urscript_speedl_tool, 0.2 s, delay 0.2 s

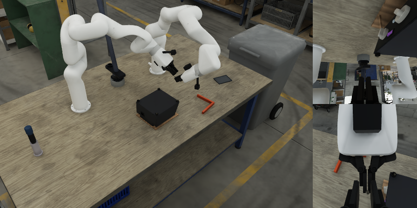R 113 918 1385, 69 63 -37, -47 0 -88, 17. L 149 960 1360, -68 64 36, -48 -2 -88, 2. Camera 1172, 1 65 76, 100 -1 0

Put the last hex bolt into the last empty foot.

speedl(in_tool([-0.005, 0.006, 0.026, 0.00, 0.00, 0.00]), a=5) # right
rq_move(217) # right
speedl(in_tool([0.000, 0.000, 0.000, 0.00, 0.00, 0.00]), a=5) # left
rq_move(255) # left
